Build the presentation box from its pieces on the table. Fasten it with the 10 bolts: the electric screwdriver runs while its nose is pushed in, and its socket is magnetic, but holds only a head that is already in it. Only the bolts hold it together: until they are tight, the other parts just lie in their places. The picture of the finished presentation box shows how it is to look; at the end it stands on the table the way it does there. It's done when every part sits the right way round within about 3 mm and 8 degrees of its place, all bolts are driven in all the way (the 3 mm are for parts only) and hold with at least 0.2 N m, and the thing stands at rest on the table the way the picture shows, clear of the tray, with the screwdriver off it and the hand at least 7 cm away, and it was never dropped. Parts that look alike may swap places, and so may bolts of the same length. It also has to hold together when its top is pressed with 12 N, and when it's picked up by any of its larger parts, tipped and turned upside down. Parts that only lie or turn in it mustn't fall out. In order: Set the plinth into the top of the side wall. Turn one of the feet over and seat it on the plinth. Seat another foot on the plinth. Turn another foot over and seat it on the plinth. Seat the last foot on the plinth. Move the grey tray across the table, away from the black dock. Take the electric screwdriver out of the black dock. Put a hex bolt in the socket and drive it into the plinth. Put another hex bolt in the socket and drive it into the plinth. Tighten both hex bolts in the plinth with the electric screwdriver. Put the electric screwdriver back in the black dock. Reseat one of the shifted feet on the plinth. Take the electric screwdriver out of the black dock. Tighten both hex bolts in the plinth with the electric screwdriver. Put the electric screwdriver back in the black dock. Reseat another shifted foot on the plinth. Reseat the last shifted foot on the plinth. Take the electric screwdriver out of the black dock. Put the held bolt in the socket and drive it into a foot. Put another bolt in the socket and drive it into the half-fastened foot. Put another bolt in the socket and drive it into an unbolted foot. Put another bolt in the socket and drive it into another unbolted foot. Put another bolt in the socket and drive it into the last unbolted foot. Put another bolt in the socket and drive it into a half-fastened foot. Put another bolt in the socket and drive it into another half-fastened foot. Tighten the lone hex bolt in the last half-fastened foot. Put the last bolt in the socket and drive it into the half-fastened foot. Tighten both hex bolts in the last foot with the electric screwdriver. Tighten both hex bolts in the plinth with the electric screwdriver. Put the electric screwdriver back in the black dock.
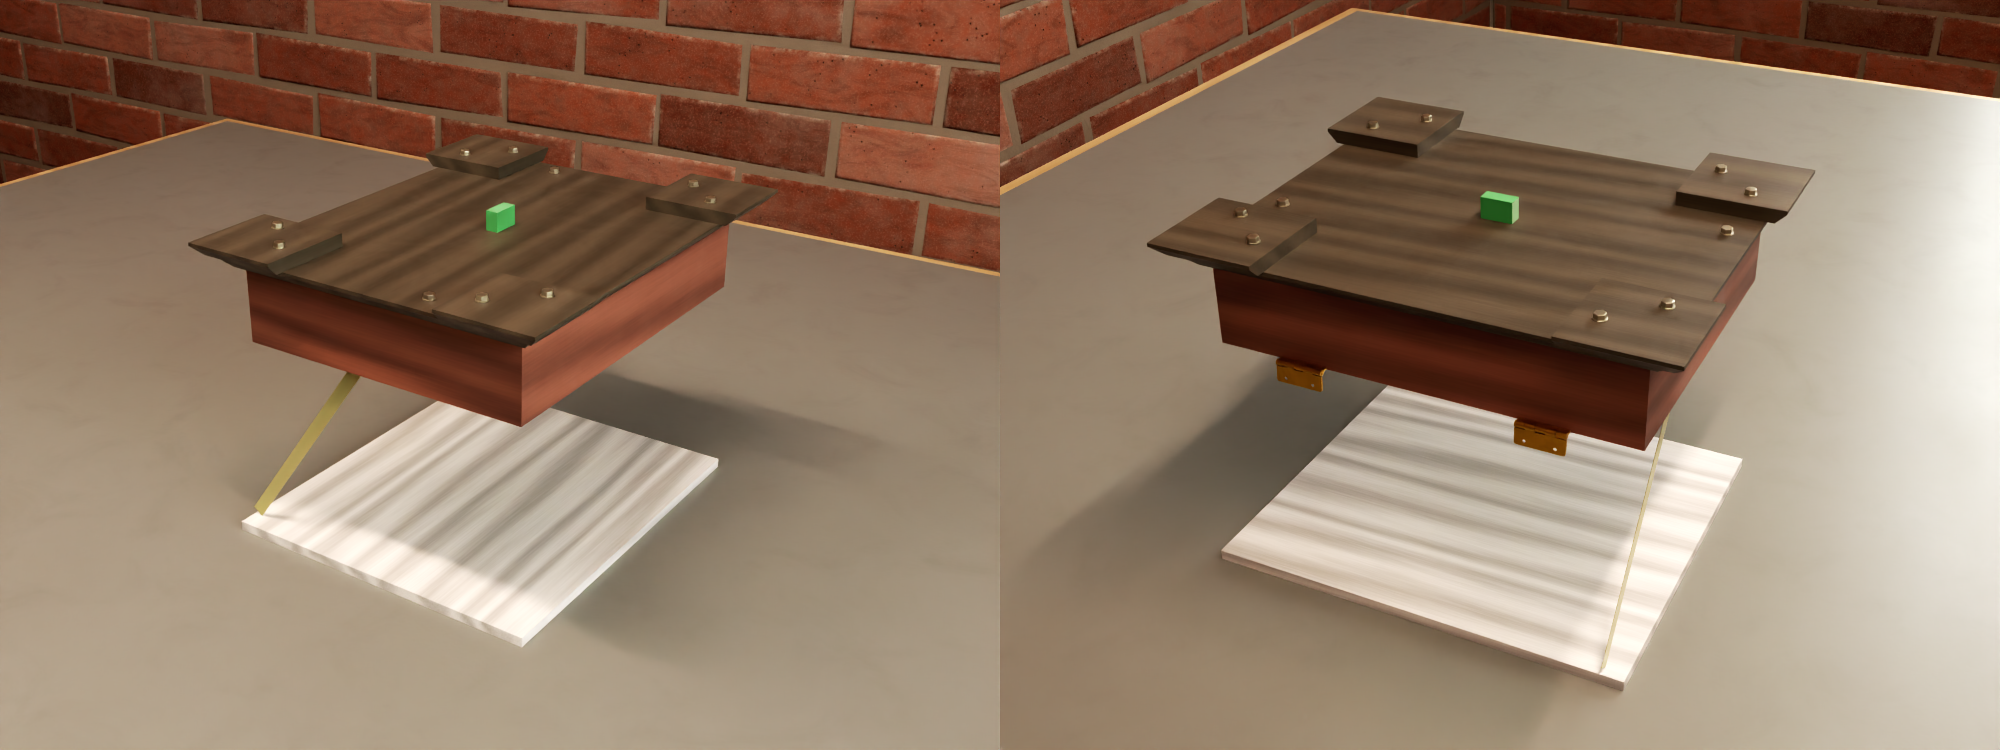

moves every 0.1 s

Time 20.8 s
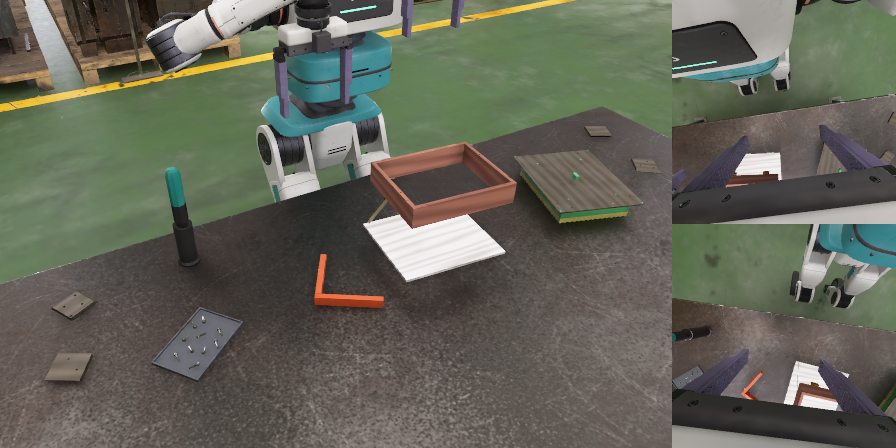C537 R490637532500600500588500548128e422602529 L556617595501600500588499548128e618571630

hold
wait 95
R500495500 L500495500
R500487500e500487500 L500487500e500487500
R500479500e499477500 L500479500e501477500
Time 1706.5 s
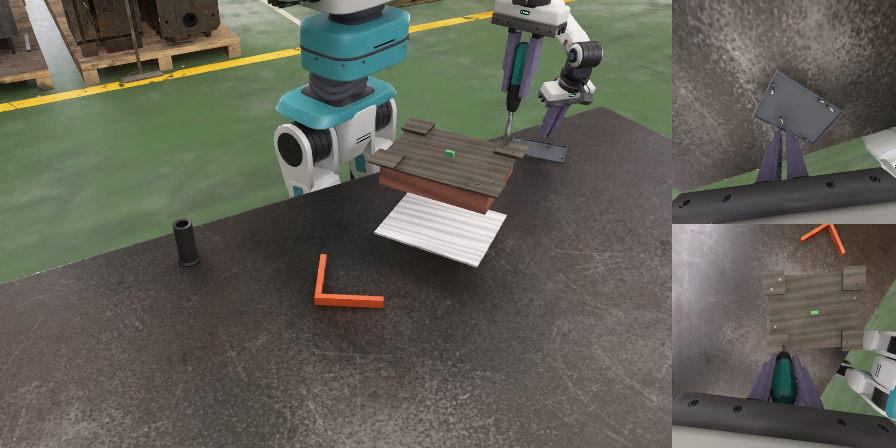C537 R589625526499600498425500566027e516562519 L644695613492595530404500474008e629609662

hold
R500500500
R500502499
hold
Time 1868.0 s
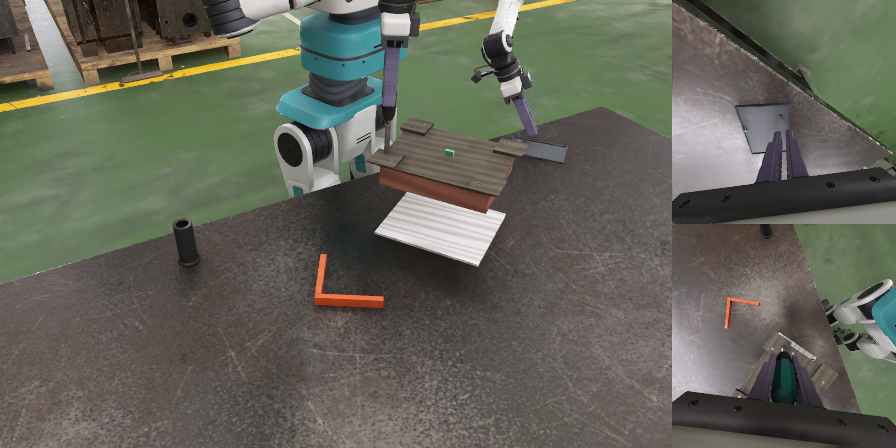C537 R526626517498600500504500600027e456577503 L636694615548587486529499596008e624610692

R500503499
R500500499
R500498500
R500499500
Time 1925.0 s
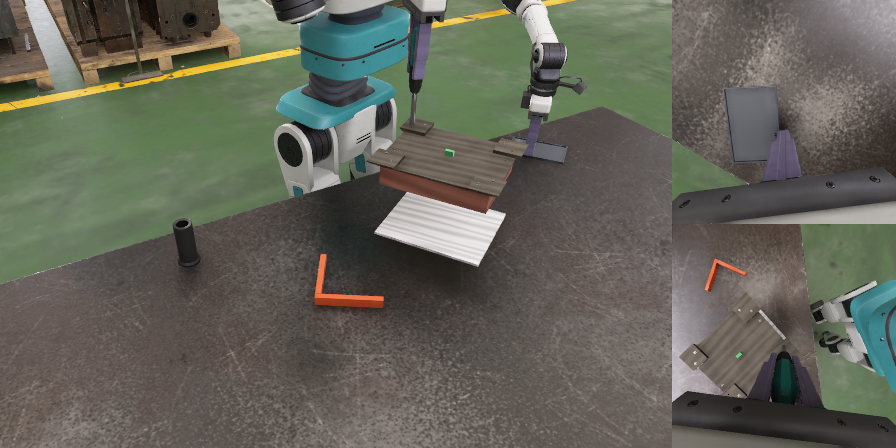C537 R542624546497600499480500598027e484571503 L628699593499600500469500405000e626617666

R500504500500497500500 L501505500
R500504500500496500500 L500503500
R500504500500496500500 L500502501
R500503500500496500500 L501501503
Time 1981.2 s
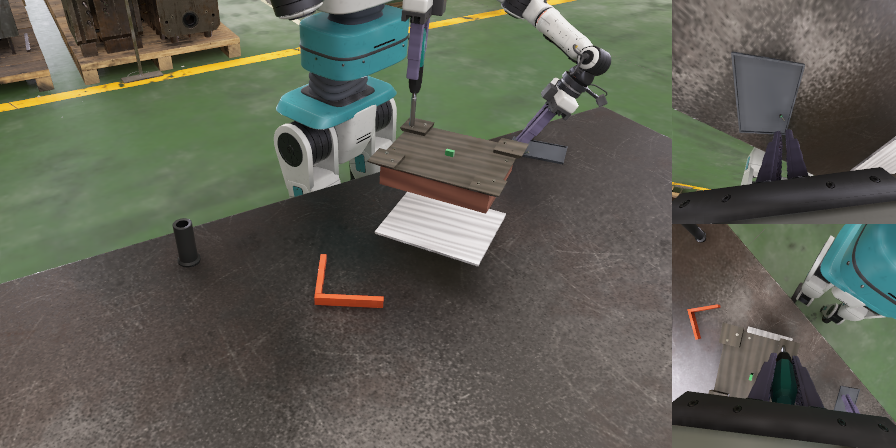C537 R542625547497600501532500595027e483569503 L624694601450586505489499401008e625618663

R500502498500475500500
R501502499500475500500e501502500
R501502500500475500500
R501502500500475500500
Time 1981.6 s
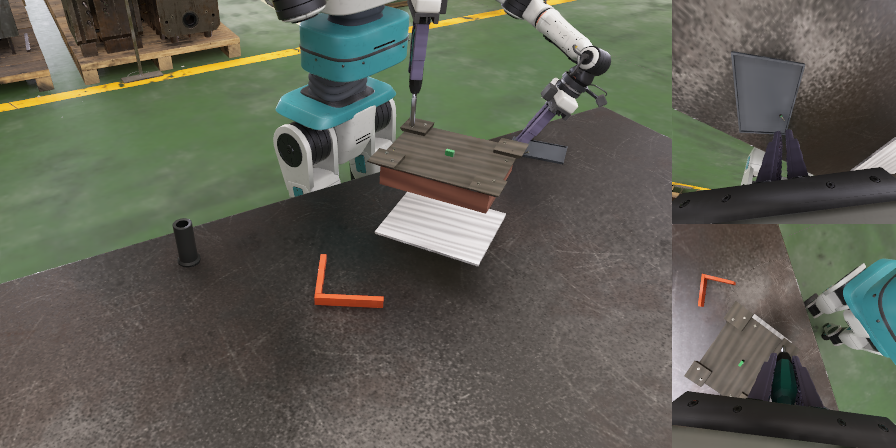C537 R542625547497600500494500600027e484570504 L624694601450586505489499401008e626618663

R501502500500476499500
R500502499500481499500
R500502499500487500500
R500502499500494500500
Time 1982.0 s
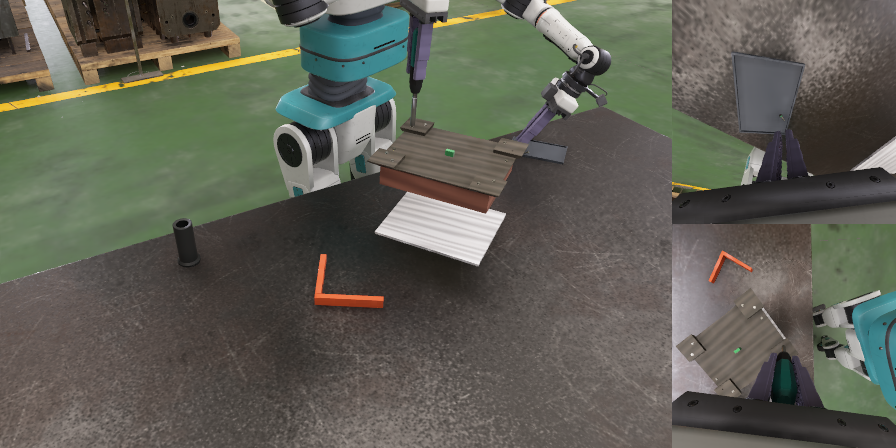C537 R542625547497600499469500595027e485572503 L624694601450586505489499401008e626618663

hold
hold
hold
hold
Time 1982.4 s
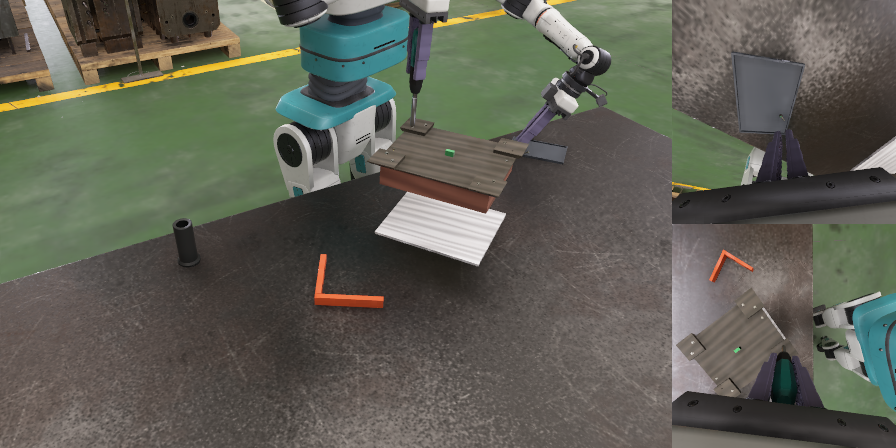C537 R542625547497600499469500595027e484572503 L624694601450586505489499401008e626618663

hold
hold
hold
hold
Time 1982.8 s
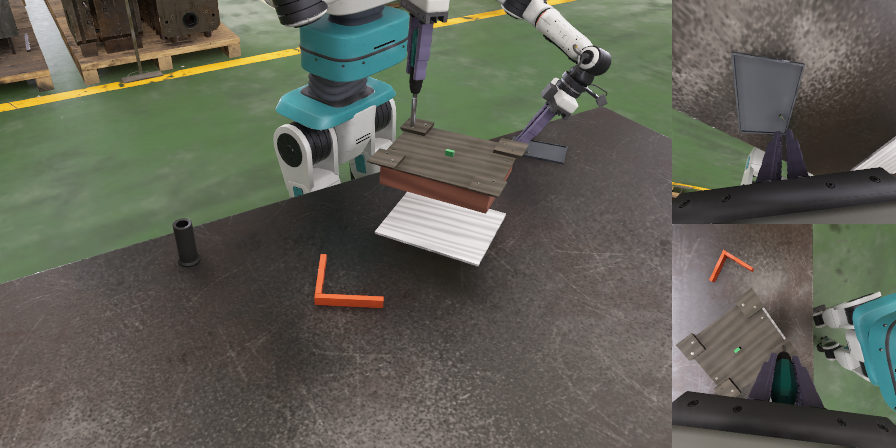C537 R542625547497600499469500595027e485572503 L624694601450586505489499401008e626618663

hold
hold
hold
hold
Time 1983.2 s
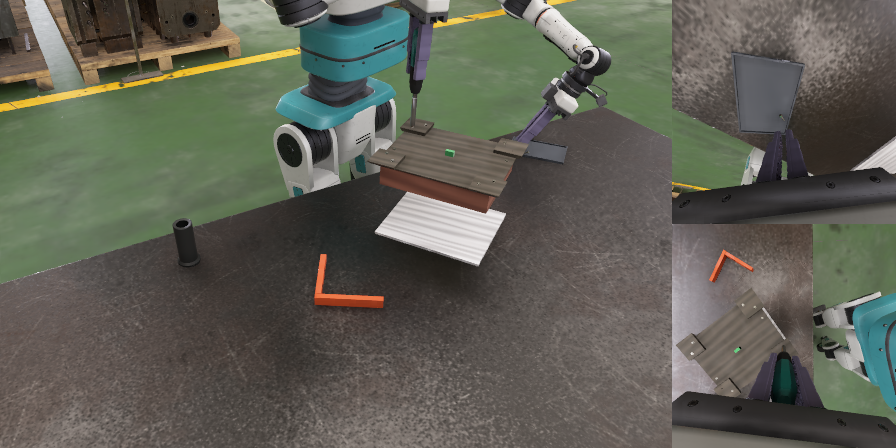C537 R542625547497600499469500595027e485572503 L624694601450586505489499401008e626618663

hold
hold
hold
hold
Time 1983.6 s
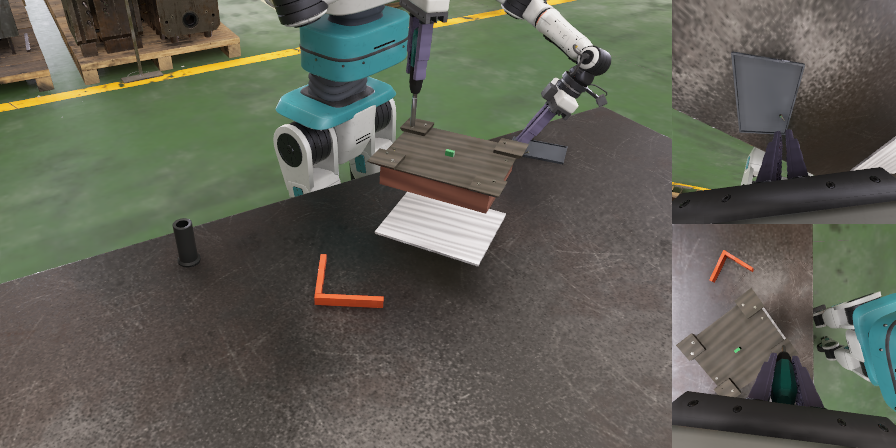C537 R542625547497600499469500595027e485572503 L624694601450586505489499401008e626618663

hold
hold
hold
hold
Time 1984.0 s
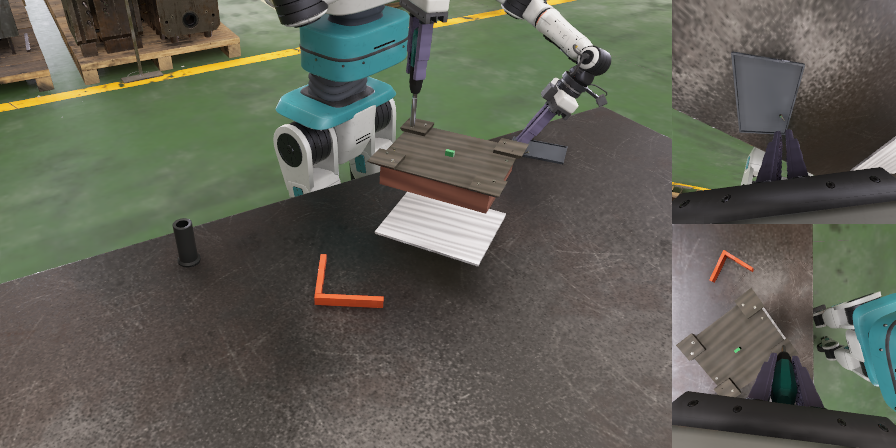C537 R542625547497600499469500595027e485572503 L624694601450586505489499401008e626618663

hold
hold
hold
hold
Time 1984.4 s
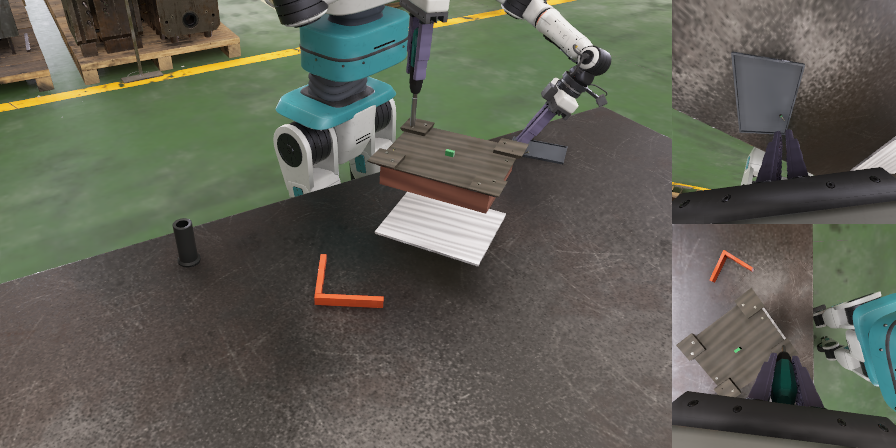C537 R542625547497600499469500595027e485572503 L624694601450586505489499401008e626618663

hold
hold
hold
hold
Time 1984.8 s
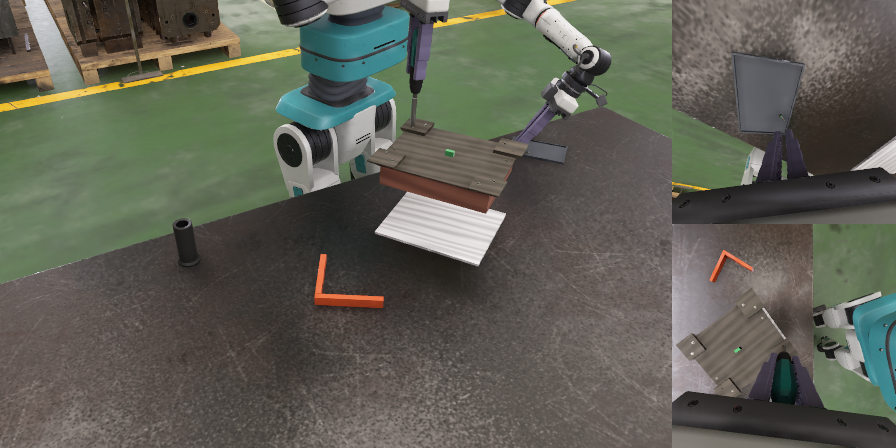C537 R542625547497600499469500595027e485572503 L624694601450586505489499401008e626618663

hold
hold
hold
hold
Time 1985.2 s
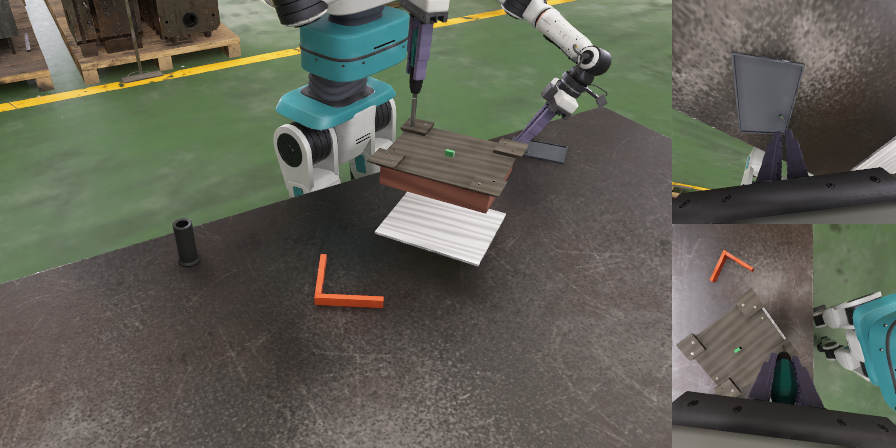C537 R542625547497600499469500595027e485572503 L624694601450586505489499401008e626618663

hold
hold
hold
hold
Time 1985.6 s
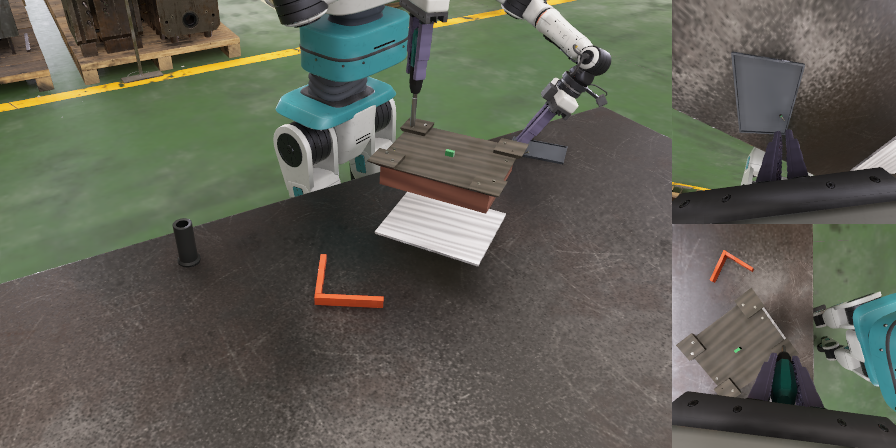C537 R542625547497600499469500595027e485572503 L624694601450586505489499401008e626618663

hold
hold
hold
hold
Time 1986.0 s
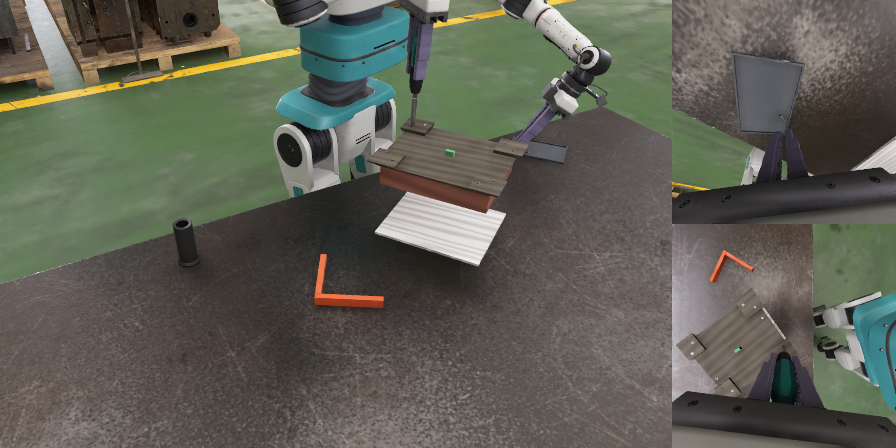C537 R542625547497600499469500595027e485572503 L624694601450586505489499401008e626618663

hold
hold
hold
hold
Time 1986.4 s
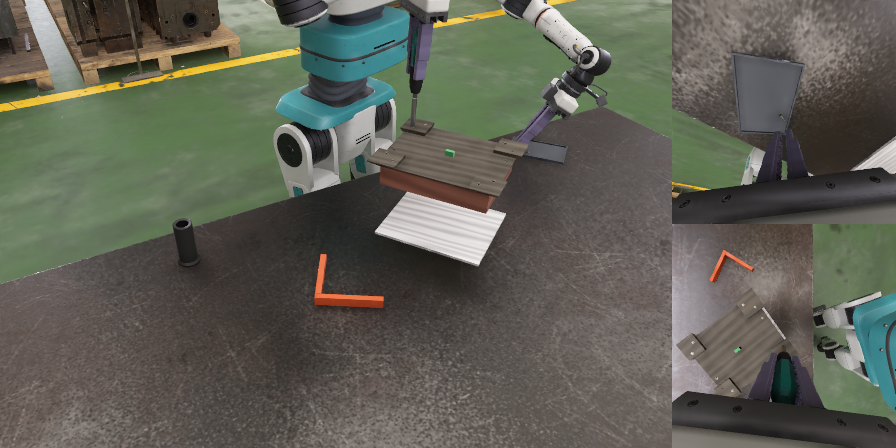C537 R542625547497600499469500595027e485572503 L624694601450586505489499401008e626618663

hold
R500500500
R500499500
R500498500
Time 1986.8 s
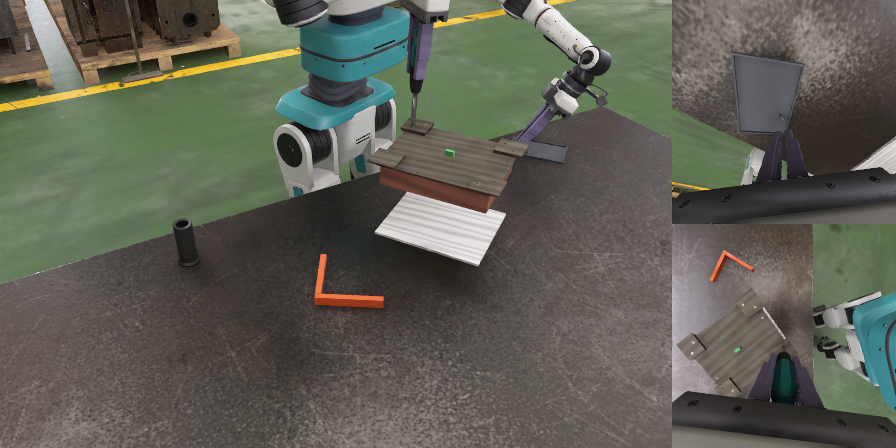C537 R542624547497600499469500595027e485572503 L624694601450586505489499401008e626618663

R500497500
R501497500
R503498501
R504499501
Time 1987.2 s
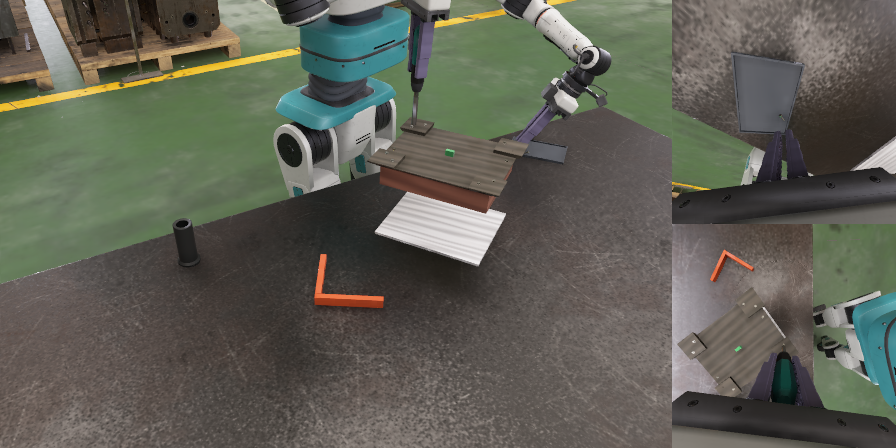C537 R543624547497600499469500595027e485572503 L624694601450586505489499401008e626618663

R504500501
R504500501
R504499501
R504499501
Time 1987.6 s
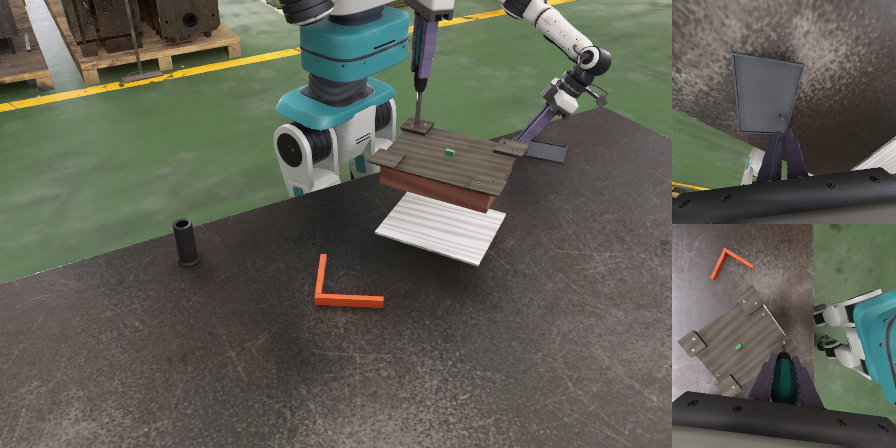C537 R545624547497600499469500595027e487572504 L624694601450586505489499401008e626618663

hold
R501499500
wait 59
R499499501
hold
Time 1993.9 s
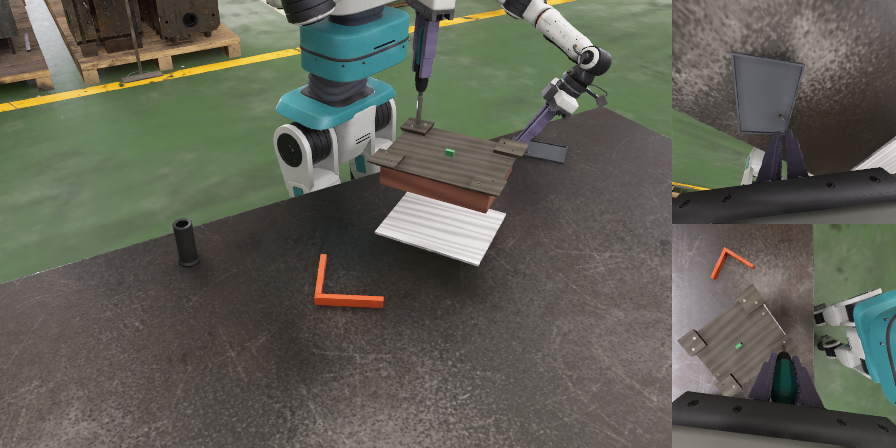C537 R545624547497600499469500595027e488572504 L624694601450586505489499401008e626618663

R498499500
R497500500
R496500500
R496500499
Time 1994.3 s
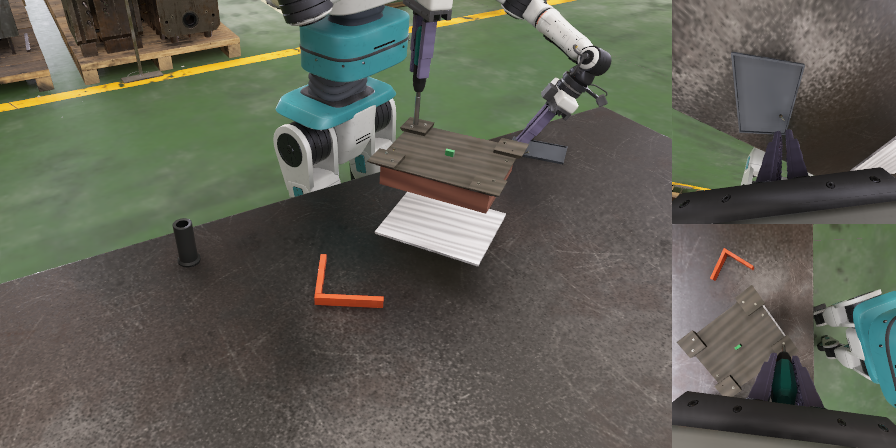C537 R544624547498600499469500595027e487572504 L624694601450586505489499401008e626618663

R496500499
R496500499
R496499499
R497499499
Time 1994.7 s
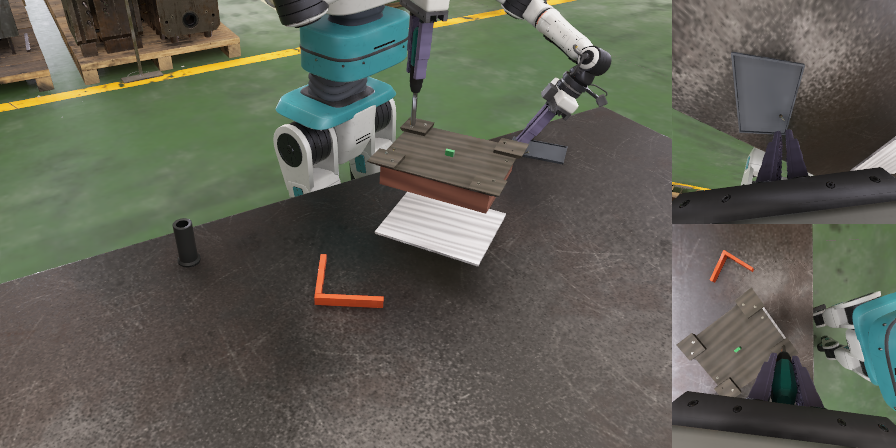C537 R542624547497600499469500595027e485572503 L624694601450586505489499401008e626618663

R498499500
Re498496500
hold
hold
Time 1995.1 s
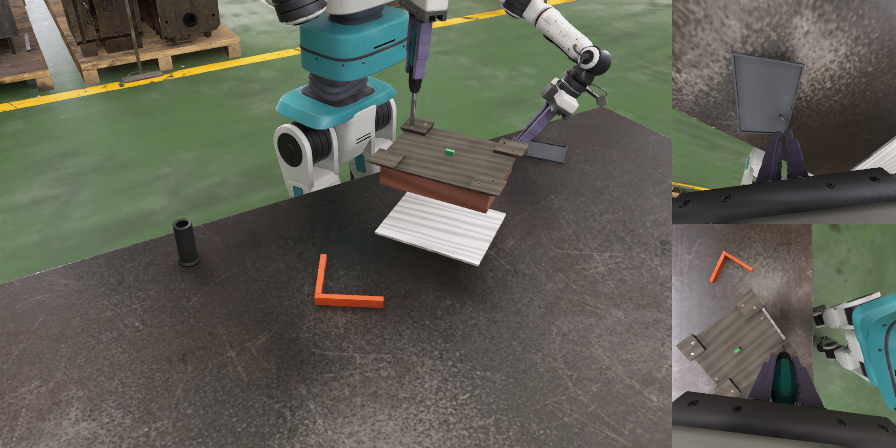C537 R542624547497600499469500595027e484571503 L624694601450586505489499401008e626618663

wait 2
R500499500
R501501499
R501502498500501500500
R501502499500510500500
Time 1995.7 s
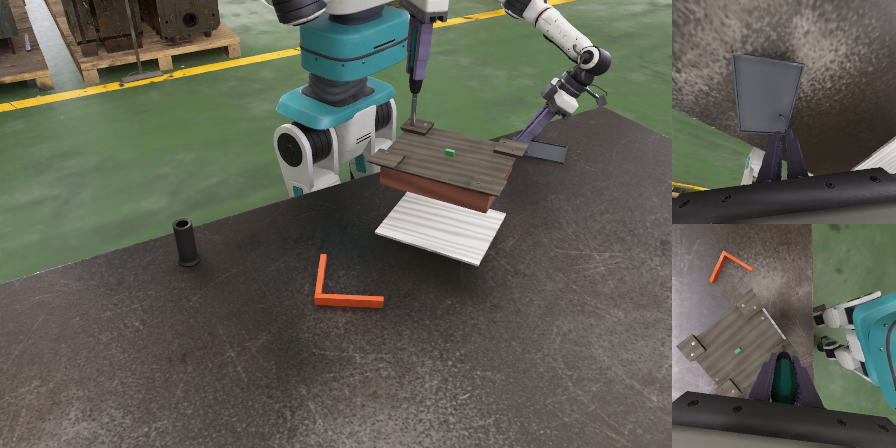C537 R542624546497600499472500596027e484571503 L624694601450586505489499401008e626618663

R500503500500520500500
R500502501500525500500
R500502501500525500500
R500500501500525500500
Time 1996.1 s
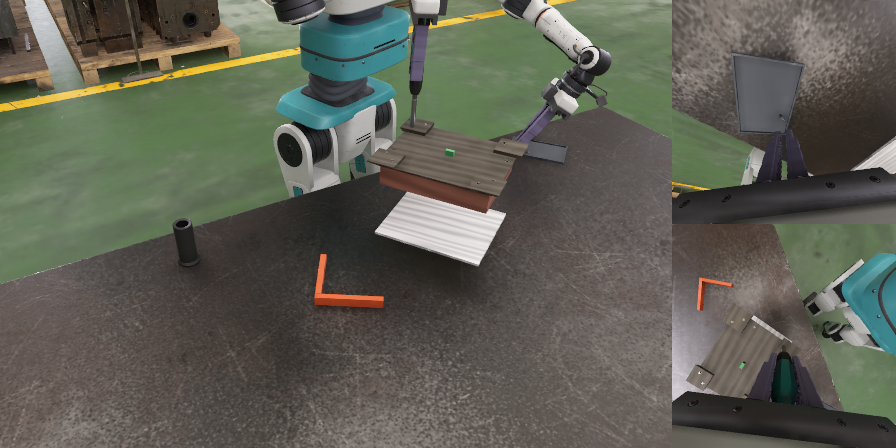C537 R542625547497600500508500600027e484571503 L624694601450586505489499401008e626618663

R500500500500525499500
R500500500500525499500e496495500
R501500500500525500500
R501500500500525500500
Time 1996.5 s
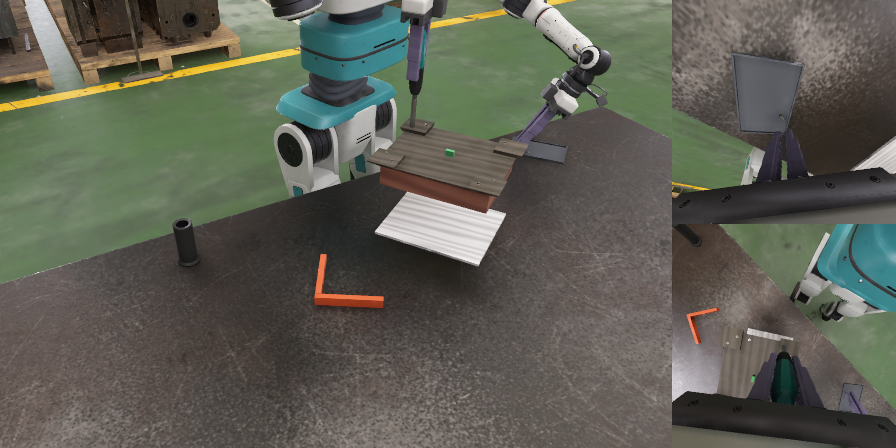C537 R542625547497600502545500589027e482569503 L624694601450586505489499401008e625618663

R501500500500524500500
R501500500500524499500
R501500500499524499500e497494501
R500500500499520500500
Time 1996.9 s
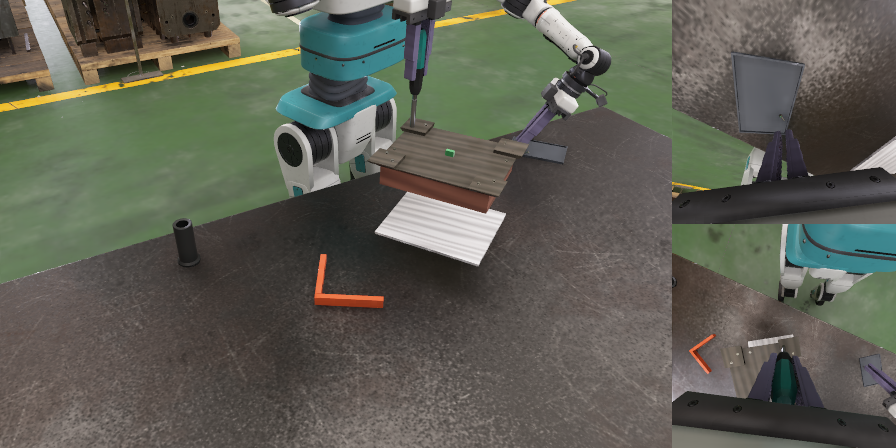C537 R542625547498600502574500567027e482568504 L624694601450586505489499401008e625618663

R500500500500515500500
R500499500500508499500
hold
hold
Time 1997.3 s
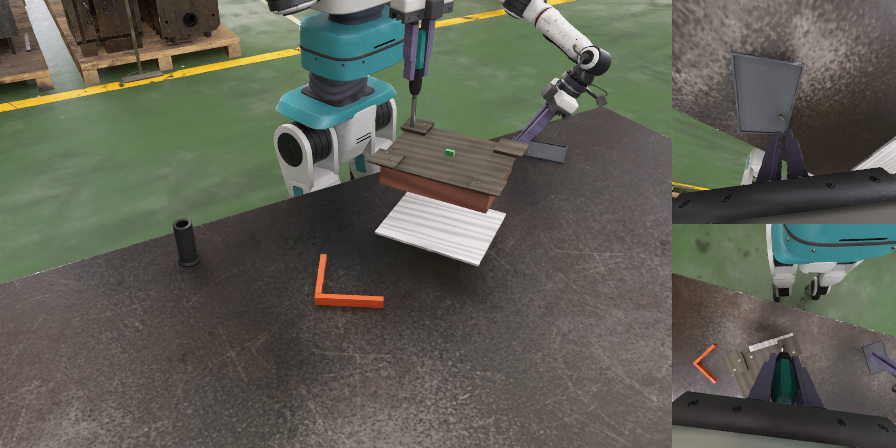C537 R542625547499600502581500559027e481567504 L624694601450586505489499401008e625618663

hold
hold
hold
hold
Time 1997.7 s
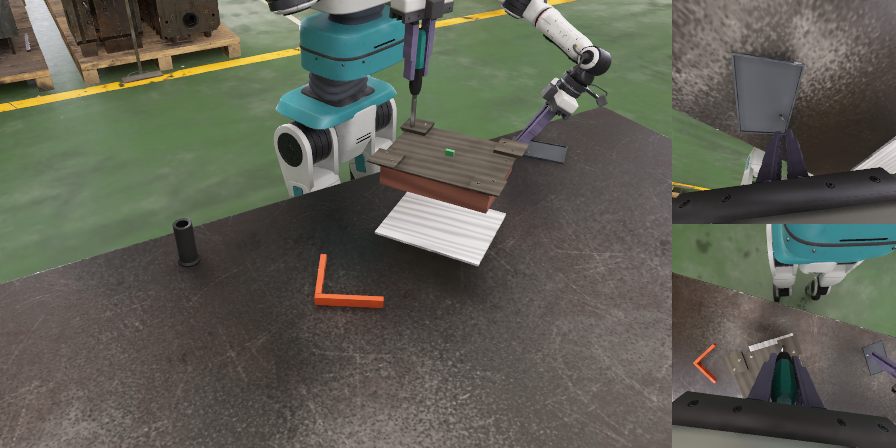C537 R542625547499600502581500559027e481567504 L624694601450586505489499401008e625618663

hold
hold
hold
R500500500500505500500
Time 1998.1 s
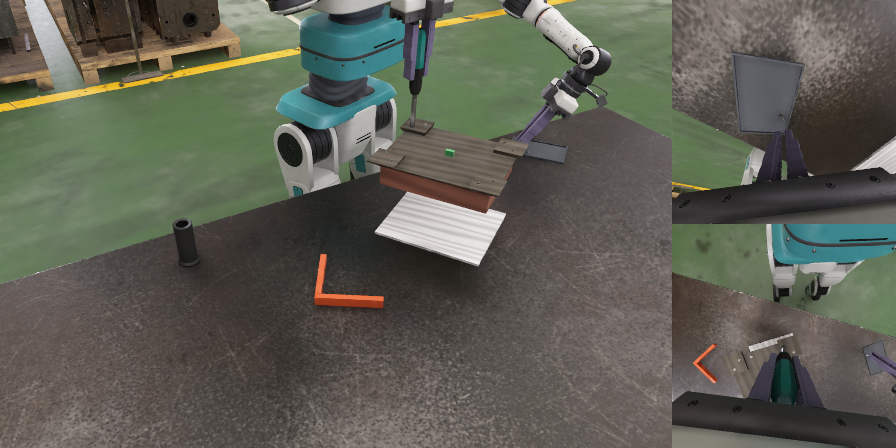C537 R542625547499600502581500558027e481567504 L624694601450586505489499401008e625618663

R501499500500524500500
R501499500499543500500e496492502
R501499500499550499500
R501499500500551499500
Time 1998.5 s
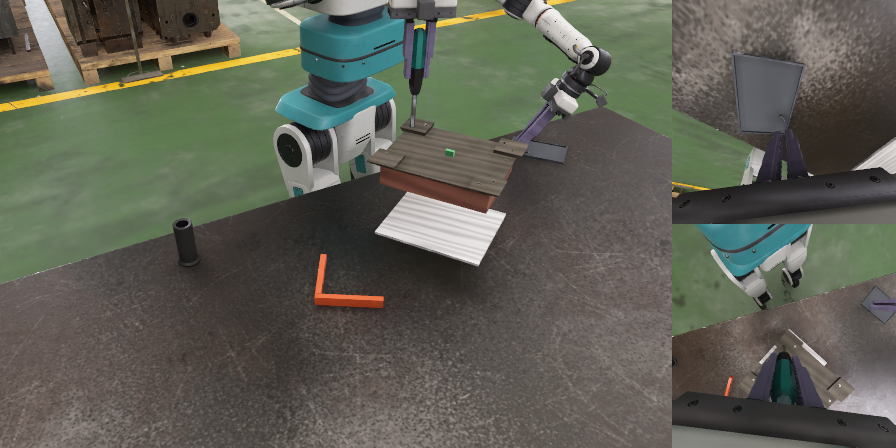C537 R543625547500600503600500499027e480565504 L624694601450586505489499401008e626618663

R501499500500552499500e496490502
R501499500500552500500
R501499499500552500500
R501499499500552500500e497490503
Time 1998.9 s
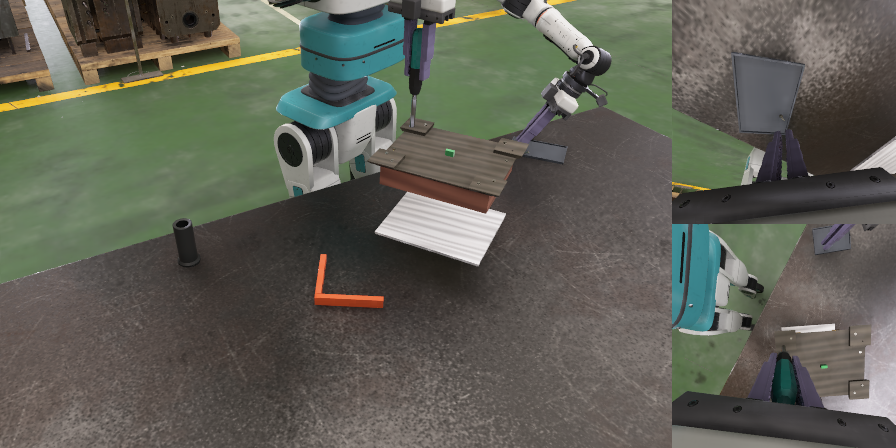C537 R543625546502600502569500427027e478562505 L624694601450586505489499401008e625618663

R501499499500552500500
R501499499499551500500
R500499499499551500500e499488504
R500499499499552499500
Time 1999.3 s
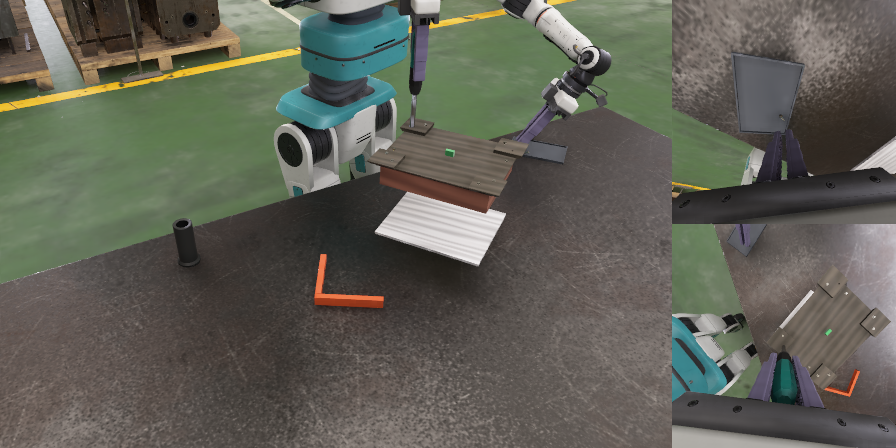C537 R543625546503600500497500400027e478557507 L624694601450586505489499401008e625618663

R500499499500552500500
R500499498500552500500e500488505
R500499499500552500500
R499499499499552500500
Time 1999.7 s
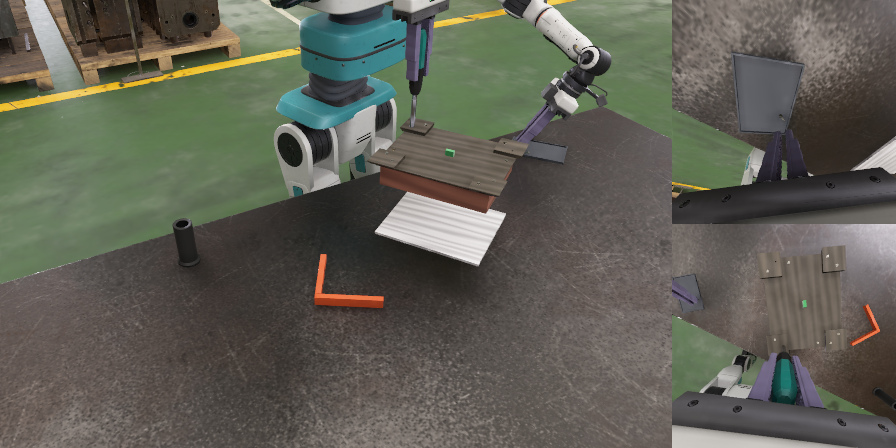C537 R543625546502600498426500433027e477552508 L624694601450586505489499401008e625618663

R499499499499551500500e501487506
R499499498500551500500
R499499499500552500500
R499499499499552500500e500487508
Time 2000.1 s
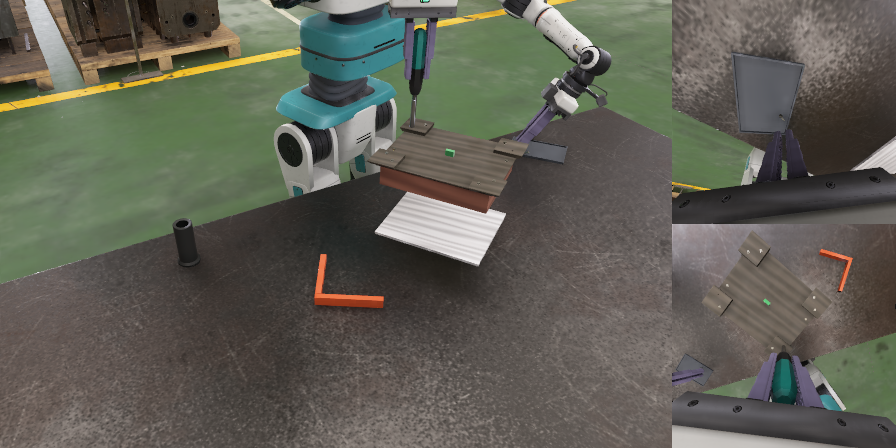C537 R542625545500600498400500505027e478548511 L624694601450586505489499401008e625618663

R499499500499551500500
R499499500499547500500
R499499500499528500500
hold
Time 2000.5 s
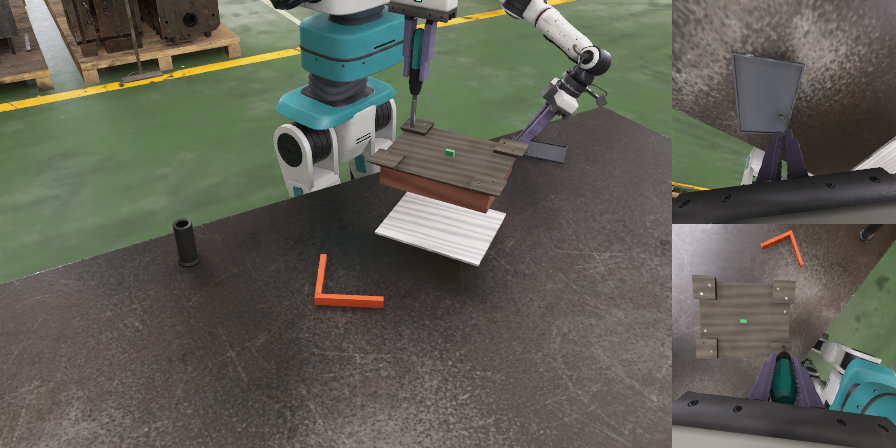C537 R542625546498600498417500556027e478544513 L624694601450586505489499401008e626618663

hold
hold
hold
hold
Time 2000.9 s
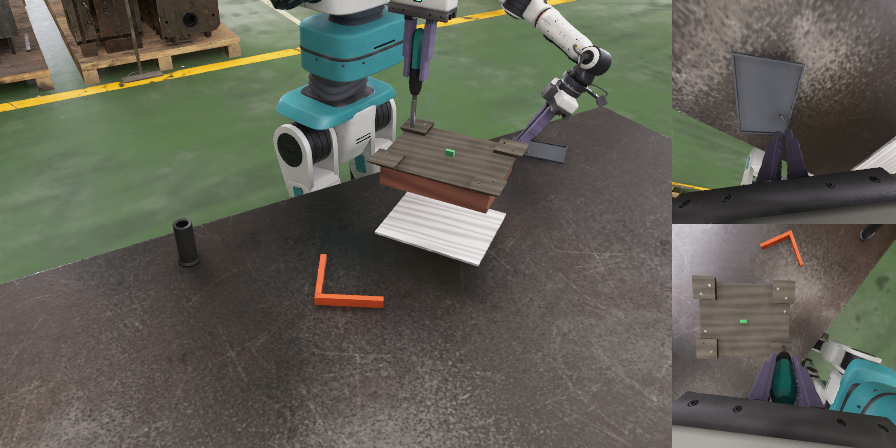C537 R542625546498600498417500556027e477544513 L624694601450586505489499401008e626618663

hold
hold
hold
hold
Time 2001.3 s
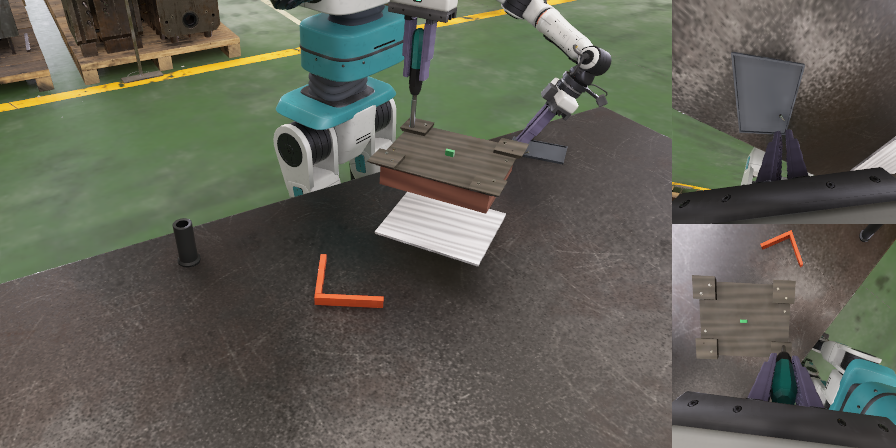C537 R542625546498600498417500556027e477544513 L624694601450586505489499401008e626618663

hold
hold
hold
hold
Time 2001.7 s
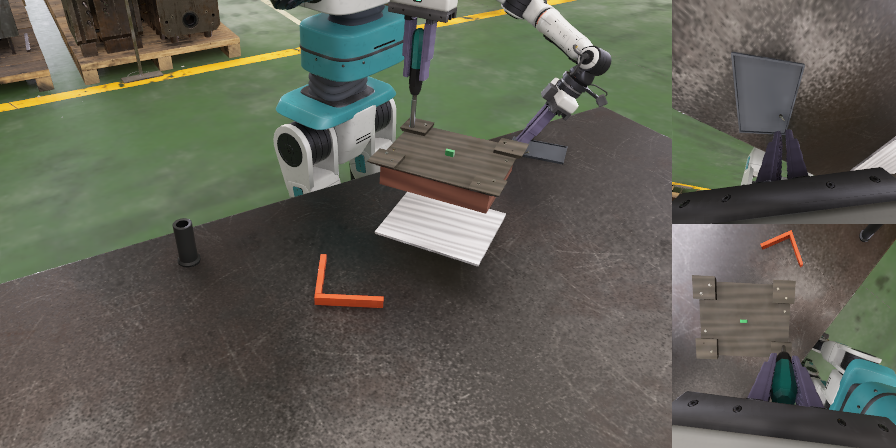C537 R542625546498600498417500556027e477544513 L624694601450586505489499401008e626618663

hold
hold
hold
hold
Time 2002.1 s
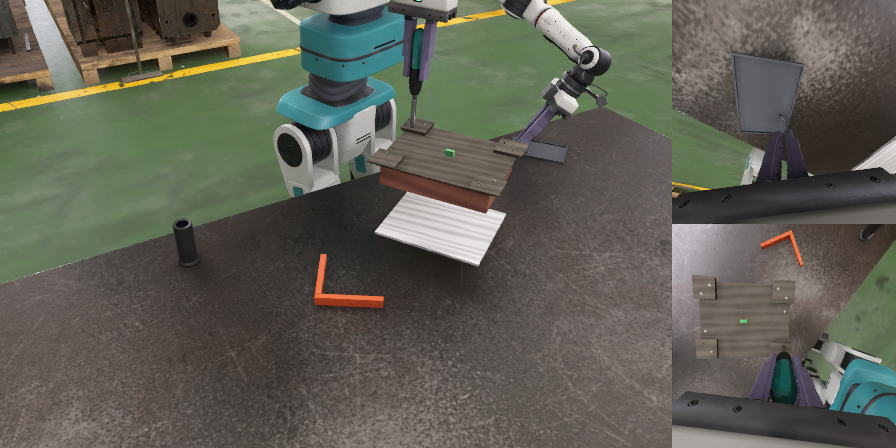C537 R542625546498600498417500556027e477544513 L624694601450586505489499401008e626618663

hold
hold
hold
hold
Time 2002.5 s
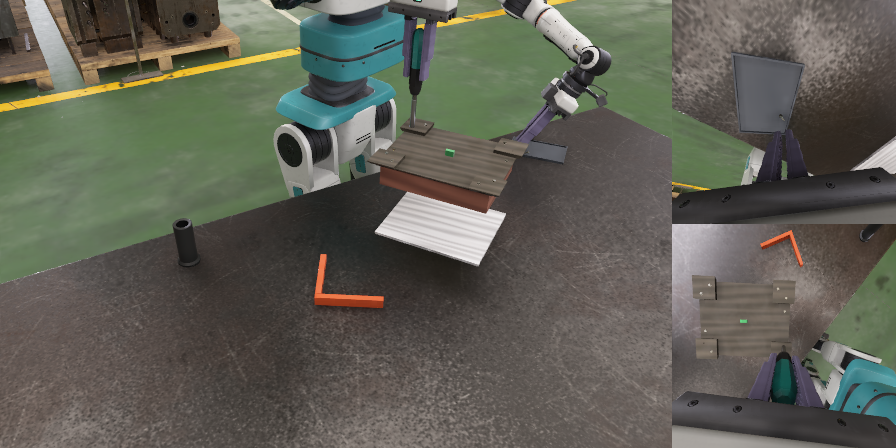C537 R542625546498600498417500556027e477544513 L624694601450586505489499401008e626618663

hold
hold
hold
hold
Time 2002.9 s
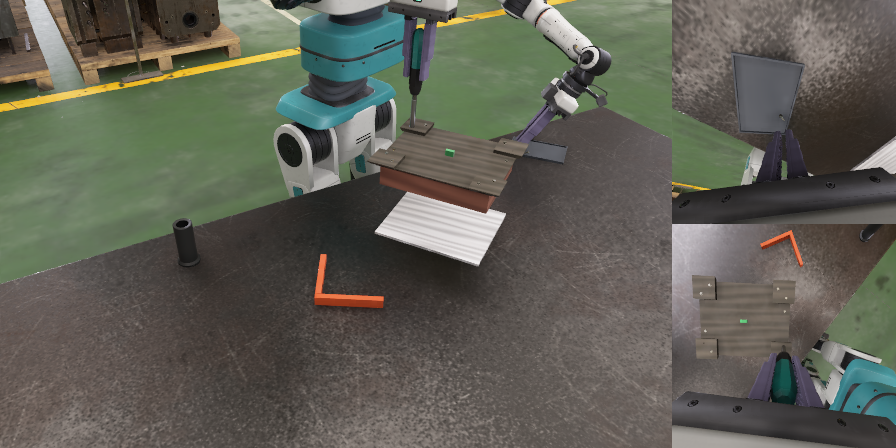C537 R542625546498600498417500556027e477544513 L624694601450586505489499401008e626618663

hold
hold
hold
hold
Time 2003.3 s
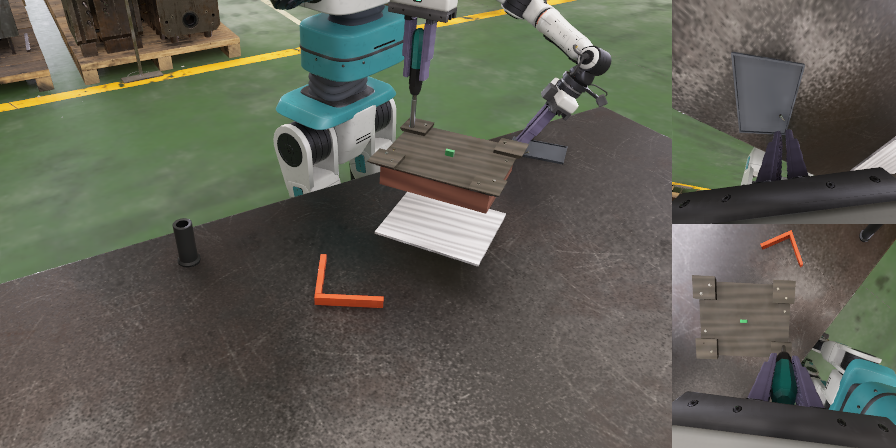C537 R542625546498600498417500556027e477544513 L624694601450586505489499401008e626618663

hold
hold
hold
hold
